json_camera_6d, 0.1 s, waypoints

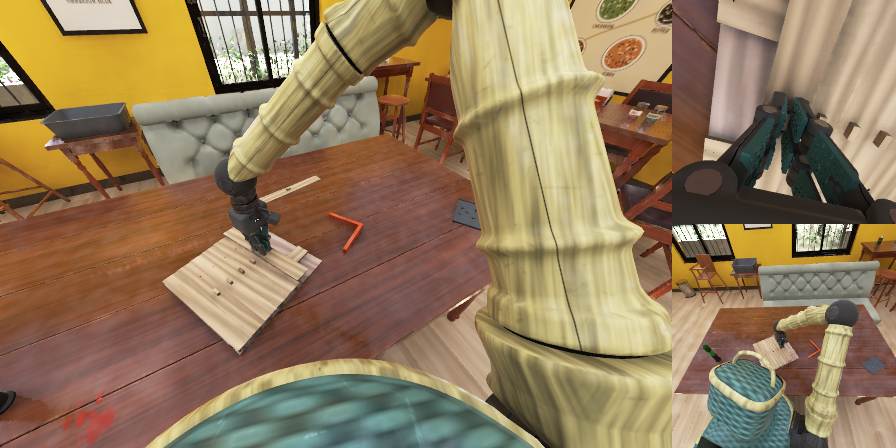R -218 62 650, 0 72 69, -55 58 -60, 7. Base. Camera 550, 0 -72 -69
{"arm": {"position": [-0.218, 0.062, 0.650], "rotation": [0.833, 0.381, -0.401, -0.553, 0.576, -0.602], "gripper": 0.007}, "base": [0.000, 0.000, 0.000]}

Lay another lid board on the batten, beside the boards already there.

{"arm": {"position": [-0.217, 0.070, 0.657], "rotation": [0.833, 0.381, -0.401, -0.553, 0.576, -0.602], "gripper": 0.000}, "base": [0.000, 0.000, 0.000]}
